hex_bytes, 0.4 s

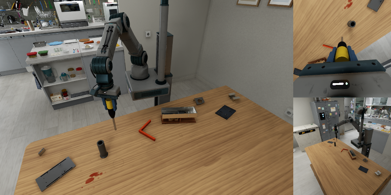R -185 481 579, 1 100 -1, -97 1 24, 34. Base. Camera 811, -1 59 81, 100 2 0

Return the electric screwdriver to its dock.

A6EA998B47F180C912FFF800800800
